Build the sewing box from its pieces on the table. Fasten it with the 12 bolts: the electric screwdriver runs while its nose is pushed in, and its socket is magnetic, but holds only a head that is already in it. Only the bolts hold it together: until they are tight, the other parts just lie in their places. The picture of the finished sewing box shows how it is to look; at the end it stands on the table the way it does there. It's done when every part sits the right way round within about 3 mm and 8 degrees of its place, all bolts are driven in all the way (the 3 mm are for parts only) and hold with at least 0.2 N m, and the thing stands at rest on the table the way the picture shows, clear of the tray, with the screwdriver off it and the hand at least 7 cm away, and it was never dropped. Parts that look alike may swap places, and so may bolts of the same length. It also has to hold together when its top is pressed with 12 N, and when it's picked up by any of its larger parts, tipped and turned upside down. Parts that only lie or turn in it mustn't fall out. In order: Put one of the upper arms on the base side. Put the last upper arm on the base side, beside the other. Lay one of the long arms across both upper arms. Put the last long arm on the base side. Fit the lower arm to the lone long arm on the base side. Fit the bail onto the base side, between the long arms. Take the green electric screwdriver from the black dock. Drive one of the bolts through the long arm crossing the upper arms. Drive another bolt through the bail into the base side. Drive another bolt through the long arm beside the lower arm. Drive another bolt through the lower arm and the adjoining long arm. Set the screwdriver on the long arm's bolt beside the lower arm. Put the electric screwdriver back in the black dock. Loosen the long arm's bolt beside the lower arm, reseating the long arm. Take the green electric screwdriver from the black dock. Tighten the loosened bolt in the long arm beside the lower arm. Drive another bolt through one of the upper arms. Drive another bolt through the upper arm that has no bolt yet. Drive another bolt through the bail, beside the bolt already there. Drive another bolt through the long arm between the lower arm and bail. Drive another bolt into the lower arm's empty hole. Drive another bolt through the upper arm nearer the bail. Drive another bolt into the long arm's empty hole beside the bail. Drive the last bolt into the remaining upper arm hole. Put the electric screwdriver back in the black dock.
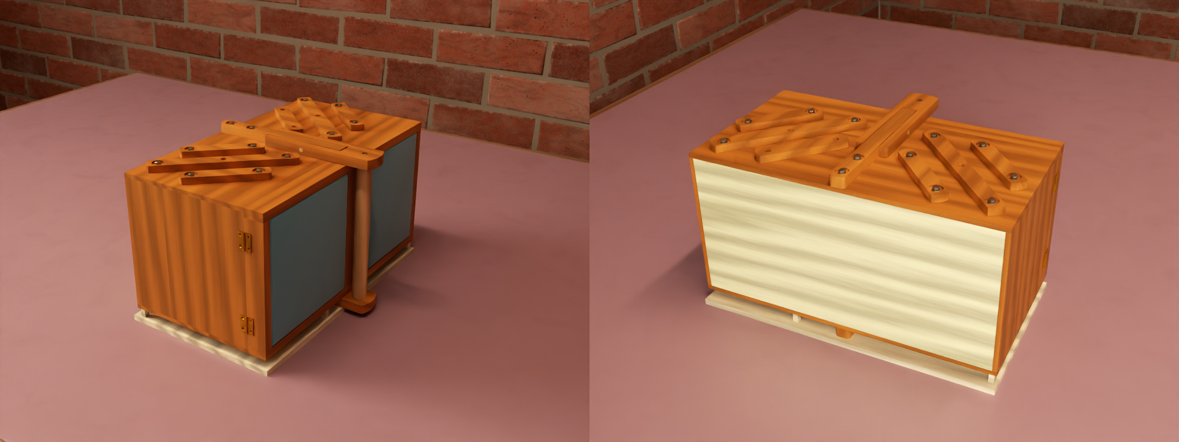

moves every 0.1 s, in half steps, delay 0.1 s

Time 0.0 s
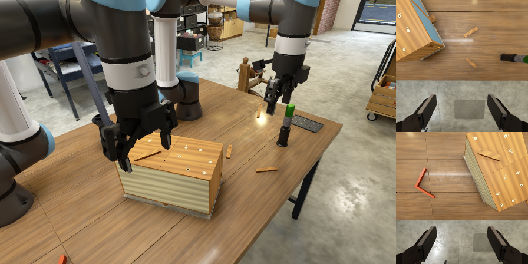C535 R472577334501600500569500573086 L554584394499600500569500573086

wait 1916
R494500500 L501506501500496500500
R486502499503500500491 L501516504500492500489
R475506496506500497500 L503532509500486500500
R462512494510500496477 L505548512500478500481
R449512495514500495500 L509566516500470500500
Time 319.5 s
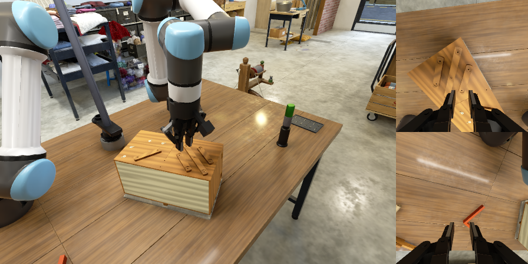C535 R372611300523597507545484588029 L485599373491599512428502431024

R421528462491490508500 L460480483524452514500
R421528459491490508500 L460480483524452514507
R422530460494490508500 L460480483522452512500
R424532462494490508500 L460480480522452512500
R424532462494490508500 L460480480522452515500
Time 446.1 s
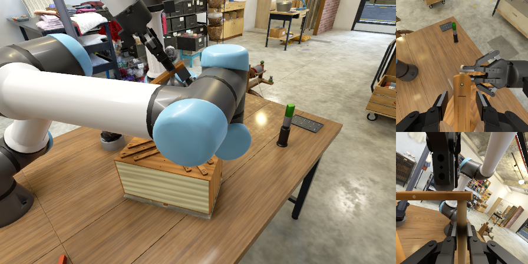C535 R491566401472501596583449524015 L477552399548586515529501404051

L503508500
hold
hold
L501500501500500500460
L501500501500500500460
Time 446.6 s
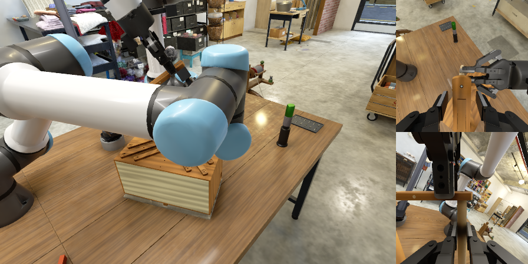C535 R491566401472500596583449524015 L478553399548586515529500404051

L500500500500500500460
L500500500500500500490
L500502500500500500490
L500500500500500500490
hold
R500500500
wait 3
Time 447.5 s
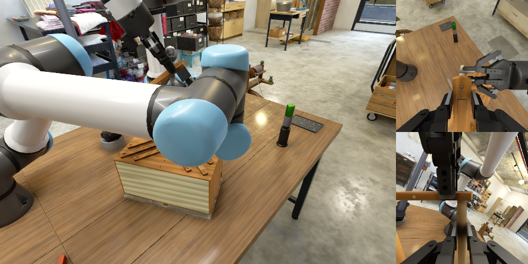C535 R491566401472500596583449524015 L478553399548586515529501404031

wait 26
R500500500500500500514
R500500500500500500509
hold
hold
R500500500500500500508
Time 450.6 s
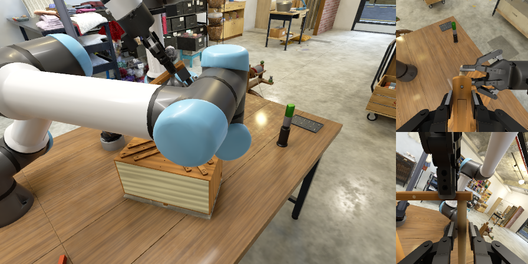C535 R491566401472500596583449524024 L478553399548586515529501404031

hold
hold
hold
hold
R502500496
R503500489
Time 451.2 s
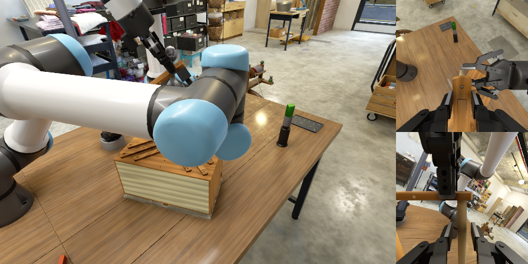C535 R491566401472500596583449524033 L478553399548586515529501404031

R507500478
R507500466 L500502500499500501500
R500502456499500496500 L501510504497496503500
R491504449495500491500 L501520510494488505500
R480508443491502487500 L502532517490480512500
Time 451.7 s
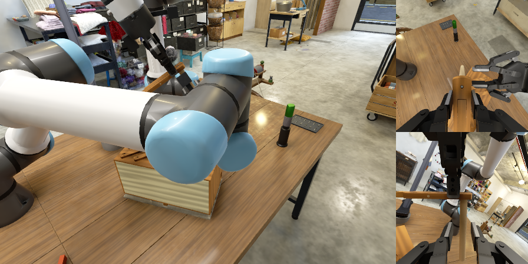C535 R491567392472502596582448525033 L478555399546587515531499405031

R467514441485504481500 L505546523484472518500
R454520442481504477500 L509560530478464520500
R444520443477504475500 L509568536477460522500
R439520442474506475500 L508574539474458524500
R437518444471506475500 L507574537472456526500
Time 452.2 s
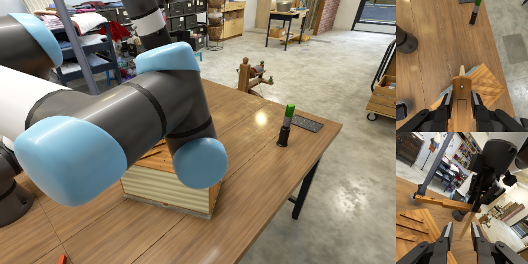C535 R478572374480524595570436531033 L480573408523597509564492424031

R438522445468506475500 L507574537474456524500
R436522445467508476500 L509574536474458524500
R434520444465508477500 L511574536474460524500
R433518442463508480500 L510572534475462523500
R433520442464510482500 L506568524475466520500
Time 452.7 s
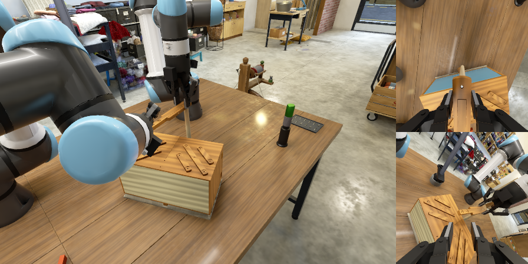C535 R462578360493550587560433543033 L482592417501600492588495453031

R436520445462512483500 L504560516477474516500
R437518444461512484500 L503554506481484512500
R437516444460514486500 L501544499486490508500
R439518442461516487500 L500534494490496504500
R439518442459516489500 L499522493
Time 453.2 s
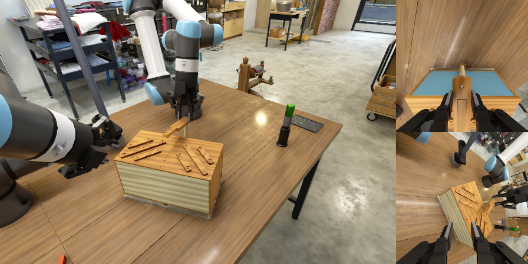C535 R444583344512575565557441557033 L483607419491596474596501471031

R440520441461516490500 L497512494497500500500
R446518444462516491500 L499506496
R457514453468514495500
R465510465475510496500 L500500500
R474508475482508498500
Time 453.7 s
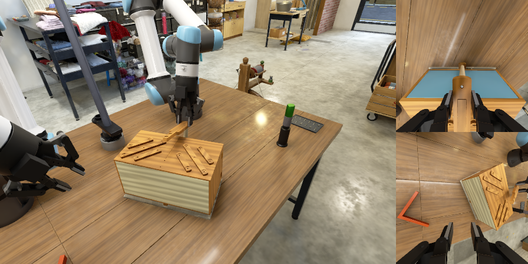C535 R429588329527590535561456566033 L483609418491596472596500470031

R485504484487506498500
hold
hold
hold
hold
hold
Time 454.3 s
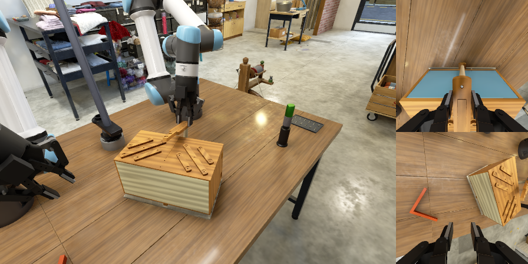C535 R427589327528591529563459566033 L483609418491596472596500470031

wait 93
L500502497
L497506494
L496510493
L497508494
L499506496
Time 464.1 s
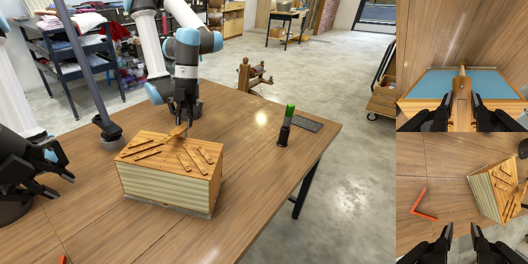C535 R427589327528591529563459566033 L482611417491596473596500471031

L500504497
L501504499
L500504500
hold
L501502504
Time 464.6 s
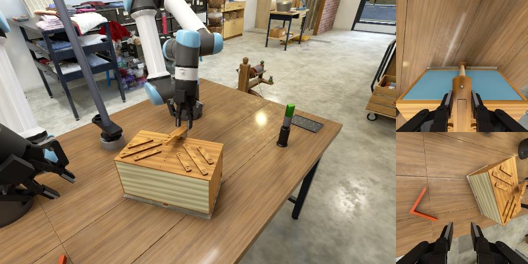C535 R427589327528591529563459566033 L482612416491596472596500470031

hold
L501500504
L501500504
L501500501501500499500
L500500497506500497500
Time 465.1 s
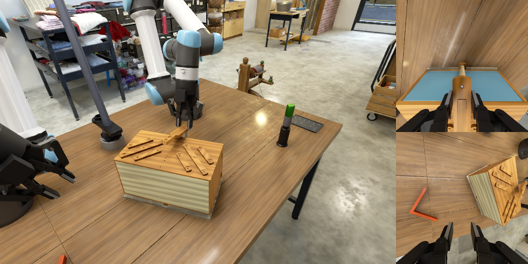C535 R427589327528591529563459566033 L483612417491595472595501470031

L499500493510500496500
L498500489510500496500
L498500486511500498500
L498498486511500498500
L498500486510500496500
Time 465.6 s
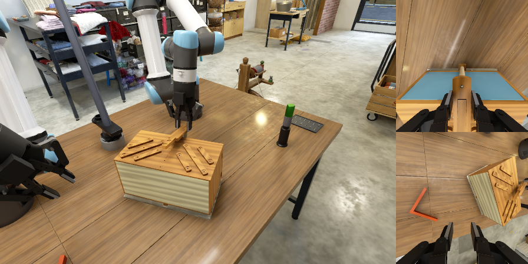C535 R427589327528591529563459566033 L482612414493598480595501470031

L496500487509500497500
L496500487509500497500
L495500486509500497500
L495502486509500497500
L495502486507500499500
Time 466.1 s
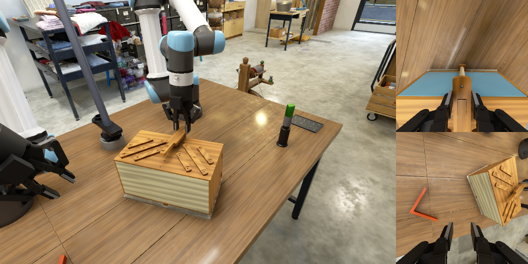C535 R427589327528591529563460566033 L481612411496599489596501470031

L496502487507500499500
L496502487504500499500
L495504488504500499500
L495504488504500499500
L496504490504500499500
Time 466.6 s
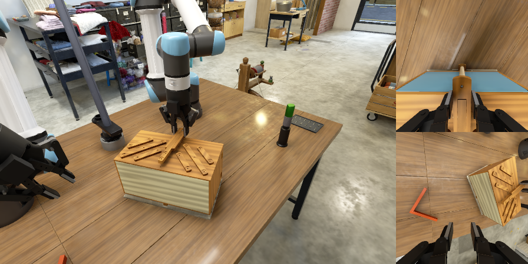C535 R427589327528591529563459566033 L480612407498600496596501471031

L496504490504500499500
L496504490503500500500
L497504491503500500500
hold
hold
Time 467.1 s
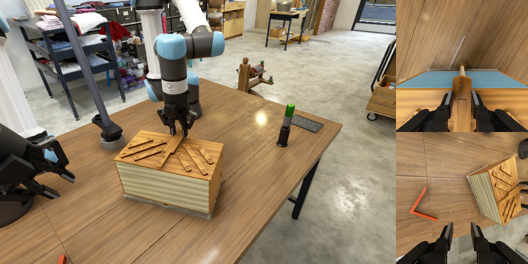C535 R427589327528591529563459566033 L479612405500600501596501471031

hold
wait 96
L500502500499500501515
L500502500499500501510
L500500500
hold
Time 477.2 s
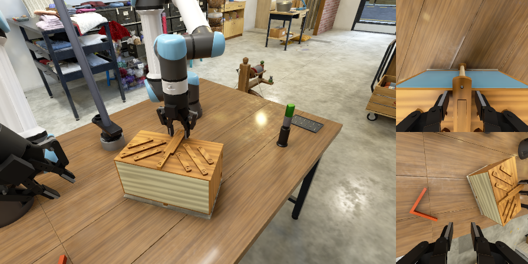C535 R427589327528591529563459566033 L479613405499600501596501471040

L500498500
hold
hold
L500496500
L500492500
L500484500
